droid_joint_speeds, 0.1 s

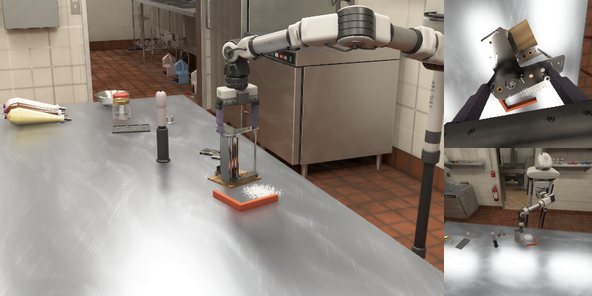R joints -16 107 109 84 70 74 -156, 772 -228 175, -2 0 -100, -100 -8 2, 99. Torso joints 674. Base. Camera 1420 1350 648, -34 -89 -30, -93 36 -1

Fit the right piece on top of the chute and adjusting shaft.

[0.01, -0.01, 0.01, 0.03, 0.06, -0.01, 0.14, 0.19, 0.000, 0.000, 0.000, 0.00]
